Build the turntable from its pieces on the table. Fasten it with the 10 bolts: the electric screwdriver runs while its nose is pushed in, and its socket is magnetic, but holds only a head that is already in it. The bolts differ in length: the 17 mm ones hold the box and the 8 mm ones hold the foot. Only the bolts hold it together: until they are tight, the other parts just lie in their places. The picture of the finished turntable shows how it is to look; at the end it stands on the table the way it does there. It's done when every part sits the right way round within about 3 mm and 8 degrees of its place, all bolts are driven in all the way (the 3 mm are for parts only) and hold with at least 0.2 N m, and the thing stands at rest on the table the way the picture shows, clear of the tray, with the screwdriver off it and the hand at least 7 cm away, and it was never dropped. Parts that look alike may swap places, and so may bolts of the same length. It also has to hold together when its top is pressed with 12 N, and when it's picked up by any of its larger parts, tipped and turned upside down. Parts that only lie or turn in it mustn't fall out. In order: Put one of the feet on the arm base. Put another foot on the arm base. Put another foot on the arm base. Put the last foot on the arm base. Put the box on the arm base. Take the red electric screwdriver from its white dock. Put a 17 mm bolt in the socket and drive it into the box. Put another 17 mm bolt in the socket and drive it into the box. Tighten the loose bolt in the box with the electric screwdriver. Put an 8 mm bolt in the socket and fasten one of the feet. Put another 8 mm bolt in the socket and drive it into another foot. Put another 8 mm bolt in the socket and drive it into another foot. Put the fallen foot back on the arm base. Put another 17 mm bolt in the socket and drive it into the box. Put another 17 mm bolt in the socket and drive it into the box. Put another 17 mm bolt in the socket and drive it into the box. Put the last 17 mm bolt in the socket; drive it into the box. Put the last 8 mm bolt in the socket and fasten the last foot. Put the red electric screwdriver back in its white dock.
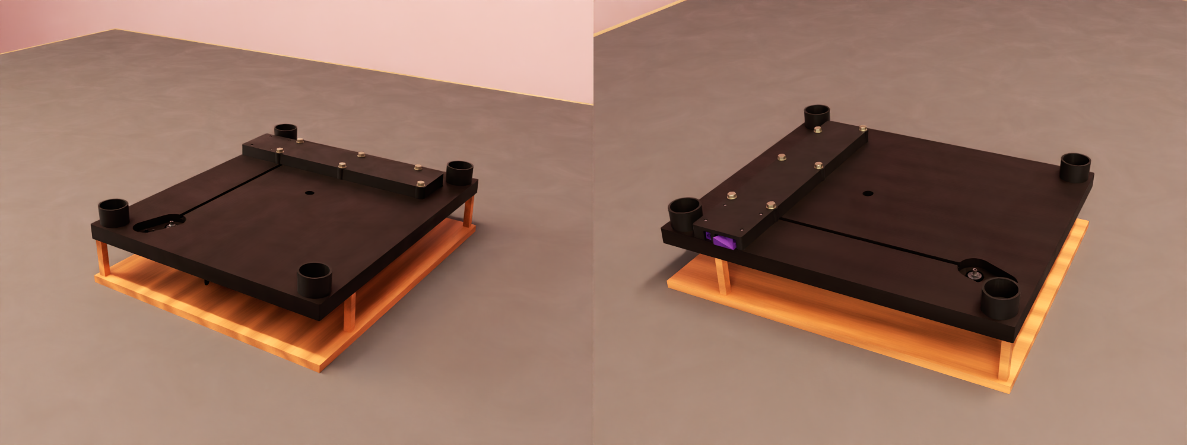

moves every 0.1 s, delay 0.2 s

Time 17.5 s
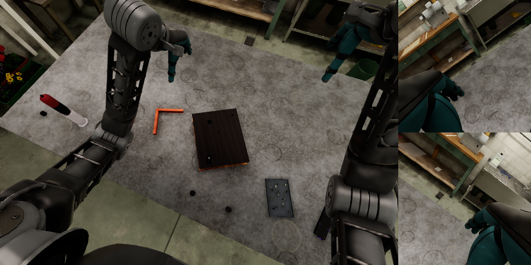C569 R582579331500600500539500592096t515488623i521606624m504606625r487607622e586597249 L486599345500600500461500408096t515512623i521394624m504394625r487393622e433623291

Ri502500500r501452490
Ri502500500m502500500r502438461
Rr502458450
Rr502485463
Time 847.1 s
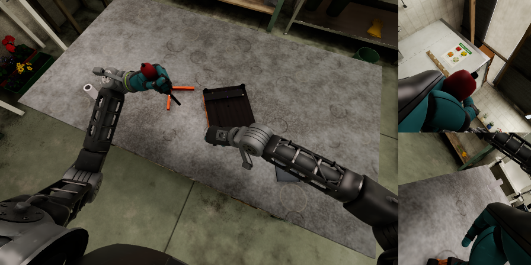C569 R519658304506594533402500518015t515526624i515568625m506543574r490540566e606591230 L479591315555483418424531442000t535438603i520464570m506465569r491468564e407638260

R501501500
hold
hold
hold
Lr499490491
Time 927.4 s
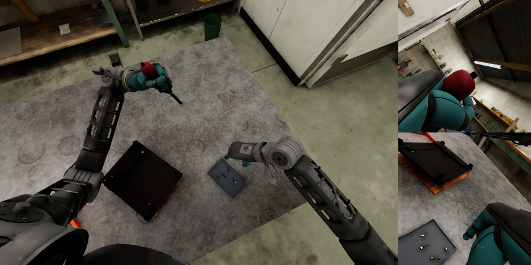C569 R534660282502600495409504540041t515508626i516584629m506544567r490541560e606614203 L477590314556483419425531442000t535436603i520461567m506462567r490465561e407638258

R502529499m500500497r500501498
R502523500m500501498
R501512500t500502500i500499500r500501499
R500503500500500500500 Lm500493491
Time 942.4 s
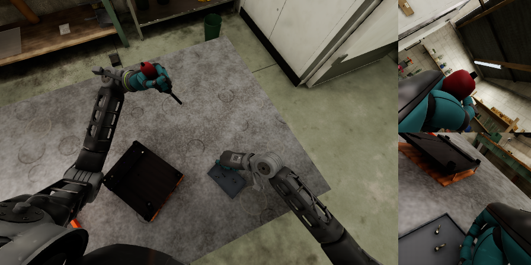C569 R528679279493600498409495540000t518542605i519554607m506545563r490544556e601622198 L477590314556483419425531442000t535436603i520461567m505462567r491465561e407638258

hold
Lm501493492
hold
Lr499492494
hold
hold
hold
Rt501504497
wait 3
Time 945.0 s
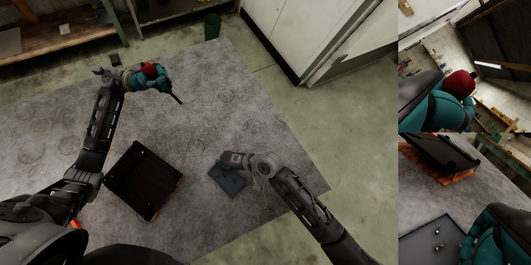C569 R528679279493600498409495540000t518541605i519554607m506545563r490544556e601622198 L477590314556483419425531442000t535436603i520461567m505462566r490465561e407638258

R503463505494506503500
R505461507490509506500
R506465508487510508500
R507475508487510508500
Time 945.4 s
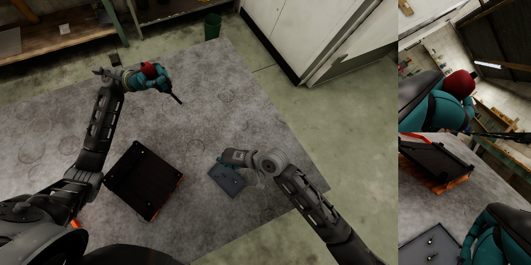C569 R528669280491599495410495544000t518541605i519554607m506545563r490544556e603619199 L477590314556482419425531442000t535436603i520461567m505462567r491465561e407638258

R508485508487510508500
R508494508488510509500 L503500497501500500500r499492494
R507498509488511510500 L511503490501500499500
R507501508488511510500 L520506482502500497500
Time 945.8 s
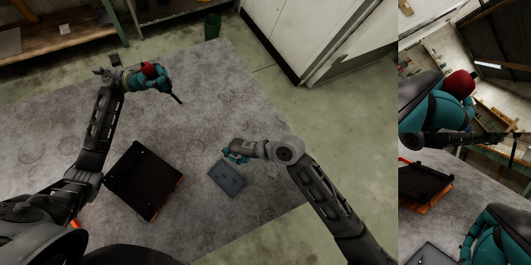C569 R531657283478595479419494558000t518541605i519554607m506545563r490544556e604617202 L477590314556482419425531442000t535436603i520461567m505462567r491465561e407638258

R507502507489511511500 L527509475503500496500
R507502507490511511500 L531511470503500496500
R506501507491511511500 L533511468503499496500
R506502507491510512500 L534510467503499496500
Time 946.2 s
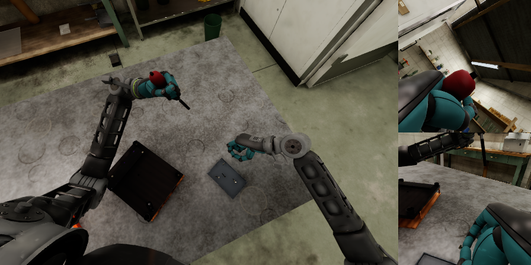C569 R533657286459586468430494571000t518541605i519554607m506545563r490544556e602619202 L485593307555482419426535442000t535436603i520461567m505462567r491465561e411641253

R507502506491510512500 L534509467503500495500e505503482
R507502506492511513500 L534510468503500495500e500501486
R506501506493511513500 L532511469503500496500e497501490
R506502505493511513500 L533511469503499496500e502502490
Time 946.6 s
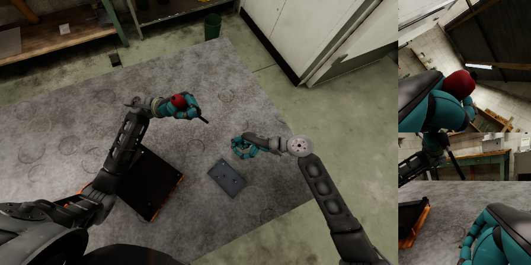C569 R535657288440572464443494582000t518541605i519554607m506545563r490544556e600621200 L499597292554481418429542443000t535436603i520461567m505462567r491465561e416644243

R507502506493511513500 L534509467503499496500e502501493
R507501506494511514500 L533509469503500496500e502500497
R507500506495511515500 L529513477503500497500e502500503
R506499506496510513500 L523515487e505501504
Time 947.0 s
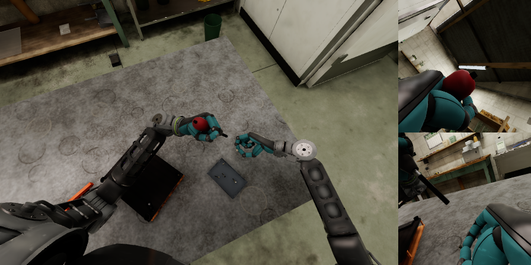C569 R537657291422555469459493591000t518541605i519554607m506545563r490544556e598625197 L514602279553480418433549444000t535436603i520461567m505462567r491465561e417645238

R505499505496508510500 L515514496e503500505
R503500503497505507500 L507510501501500500500e501499506
R501500502499502504500 L502505502
hold
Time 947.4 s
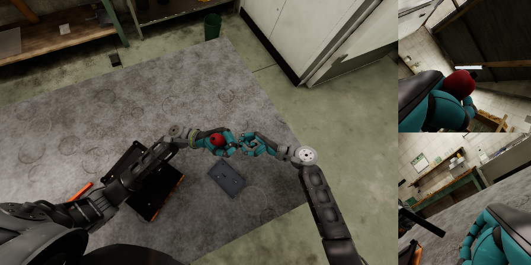C569 R539656294410537478474493596000t518541605i519554607m506545563r490544556e595628193 L524608272552479417434552445000t535436603i520461567m505462567r491465561e419645239

hold
hold
hold
hold
hold
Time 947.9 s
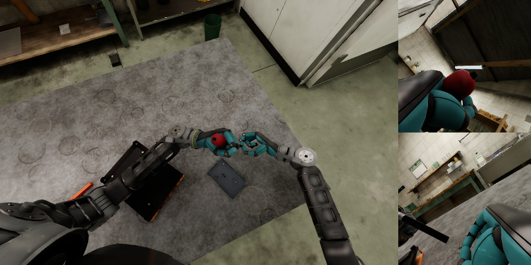C569 R539656294408533479476493597000t518541605i519554607m506545563r490544556e594629193 L524609272552480417434552446000t535436603i520461567m505462567r491465561e419645240

hold
hold
Lm501494491
hold
hold
hold
Lr499493494
hold
hold
hold
Lm500493492
hold
Li501492490r499492494
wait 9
Li501492491m500493492
hold
hold
Lr500492495
hold
R500499500499498500500
R500499500497494499500
R499498501494491498500
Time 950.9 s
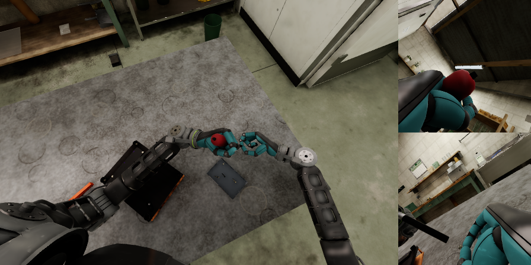C569 R539656294408533479476493597000t518541605i519554607m506545563r490544556e594629193 L524609272552480417434552446000t535436603i520461567m505462567r491465561e419645240

R500497501493488497500
R500498501492486497500
R500498501492485497500 Lr499492494
R499498501492485496500t501505497
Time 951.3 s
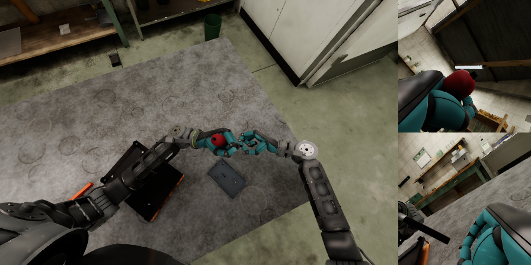C569 R539655293412534466464501593000t518541605i519554607m506545563r490544556e595626200 L524609272552480417434552446000t535436603i520461567m505462567r491465561e419645240

R499498501492486496500
R500498500491486497500
R500498500491485497500
R499497501492485496500
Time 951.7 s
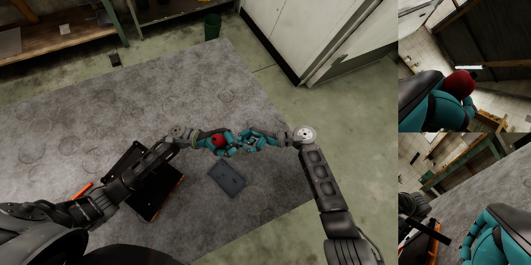C569 R540654293424532444445514582000t518541605i519554607m506545563r490544556e594622212 L524609272552480417434552446000t535436603i520461567m505462567r490465561e419645240

R499497501492486496500 L500499501
R499498500493488497500
R500498500495490498500
R500498500497494499500 Li502492490m500494491
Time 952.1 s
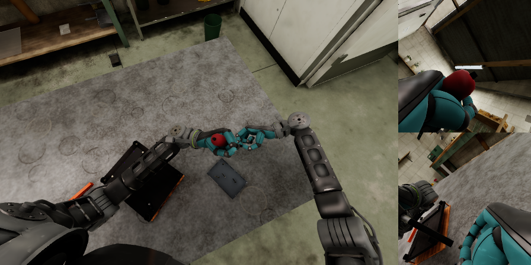C569 R540653292439527425430527566000t518541605i519554607m506545563r490544556e590618225 L524609272552480417434552446000t535436603i520461567m505462567r490465561e419645240

hold
hold
hold
hold
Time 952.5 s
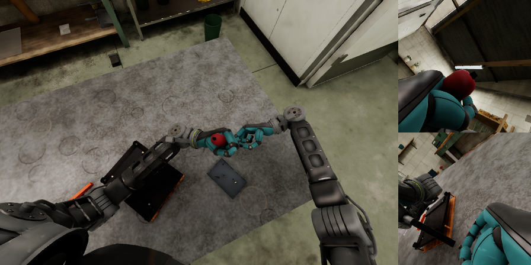C569 R540652292447523419425532558000t518541605i519554607m506545563r490544556e587615231 L524609272552480417434552446000t535436603i520461567m505462566r490465561e419645240

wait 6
Li501492491
hold
hold
hold
hold
hold
Lm501493492
hold
hold
hold
hold
Lm500493492
hold
hold
R500499500
R500497501500500499500
R501496501
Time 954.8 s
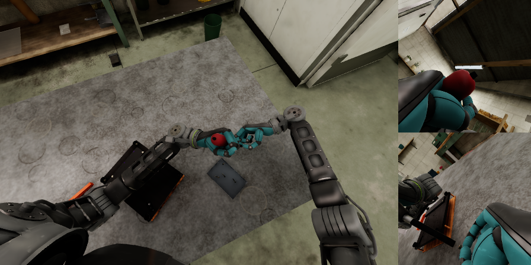C569 R540652292447524419425532558000t518541605i519554607m506545563r490544556e587615231 L524609272552480417434552446000t535436603i520461567m506462567r490465561e419645240

R501496501499500499500
R500497500
hold
R499499499
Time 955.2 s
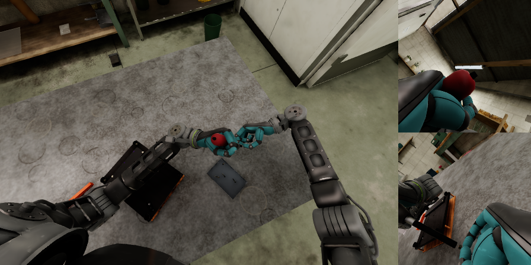C569 R540651292447524418425533558000t518541605i519554607m506545563r490544556e587615231 L524609272552480417434552446000t535436603i520461567m506462567r490465561e419645240

hold
R500499500
R499499500
hold
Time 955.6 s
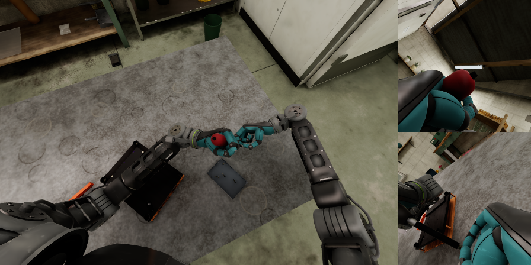C569 R540650292447524418425533558000t518541605i519554607m506545563r490544556e588615230 L524609272552480417434552446000t535436603i520461567m506462567r490465561e419645240

R499499500
R499499501
R499498501
R499498501 Lm500494491
